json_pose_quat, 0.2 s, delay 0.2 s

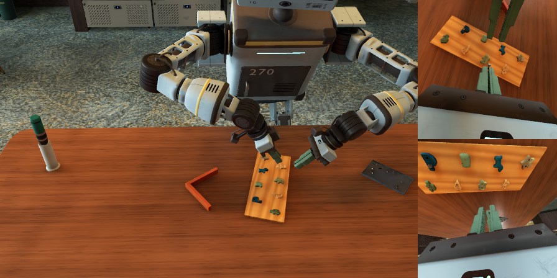R 483 -40 112, 0 54 -84, -100 0 0, 12. L 483 34 81, 0 -66 -75, -100 -1 0, 2. Base. Camera 1353 -278 893, -78 1 -63, 2 100 0
{"right": {"position": [0.483, -0.040, 0.112], "rotation": [0.200, -0.680, 0.677, 0.200], "gripper": 0.012}, "left": {"position": [0.483, 0.034, 0.081], "rotation": [0.248, 0.665, -0.659, 0.248], "gripper": 0.002}, "base": [0.000, 0.000, 0.000]}

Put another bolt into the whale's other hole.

{"right": {"position": [0.483, -0.022, 0.105], "rotation": [0.200, -0.679, 0.677, 0.200]}, "left": {"position": [0.482, 0.016, 0.082], "rotation": [0.249, 0.663, -0.661, 0.250], "gripper": 0.000}}
